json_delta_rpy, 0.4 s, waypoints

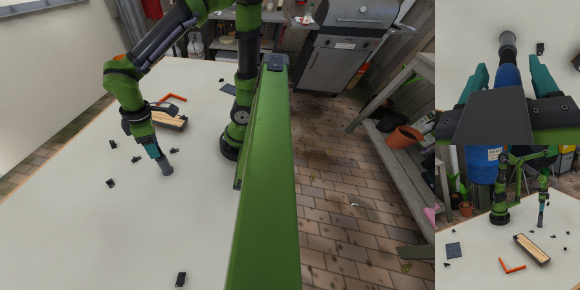R 265 193 170, 5 2 -100, 59 -81 1, 64. Camera -3 427 540, 14 -60 -78, -97 -23 0

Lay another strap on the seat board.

{"arm": {"position": {"x": -25.8, "y": -28.1, "z": 30.2}, "rotation": {"roll": 0.8, "pitch": 0.5, "yaw": 7.7}}}
